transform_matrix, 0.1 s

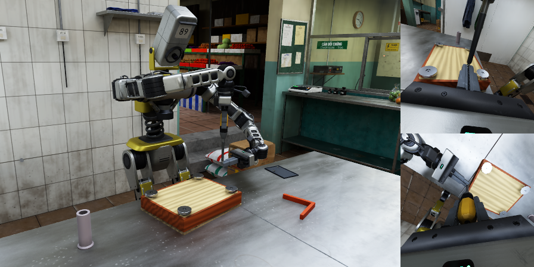R 432 29 303, 0 0 -100, 71 -70 -1, 31. L 432 40 132, -12 -99 -12, -99 12 0, 2. Base. Camera 1338 -854 587, -74 62 -25, 64 77 2
right matrix: 0.704 0.710 -0.003 0.432 0.710 -0.704 0.005 0.029 0.001 -0.006 -1.000 0.303; gripper: 0.031
left matrix: -0.013 -0.993 -0.118 0.432 -0.116 0.118 -0.986 0.040 0.993 0.001 -0.117 0.132; gripper: 0.002
base: 0.000 0.000 0.000

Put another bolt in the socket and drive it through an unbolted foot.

right matrix: 0.704 0.710 -0.003 0.432 0.710 -0.704 0.005 0.030 0.001 -0.006 -1.000 0.302; gripper: 0.000
left matrix: -0.013 -0.993 -0.118 0.432 -0.116 0.118 -0.986 0.040 0.993 0.000 -0.117 0.132; gripper: 0.000
